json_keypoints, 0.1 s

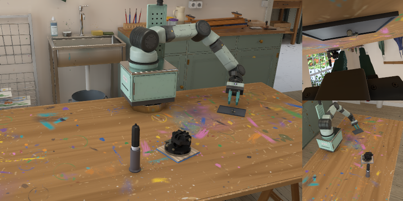R 196 423 59, 71 -51 -49, 58 82 0, 30. Camera 1626 -619 775, -86 34 -39, 35 94 4
{"arm": {"points": [111.2, 483.9, 118.1, 182.1, 403.1, 59.3, 210.8, 443.5, 59.2]}}

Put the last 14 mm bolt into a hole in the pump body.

{"arm": {"points": [107.1, 489.7, 108.3, 176.9, 407.4, 50.3, 206.3, 447.4, 50.2]}}
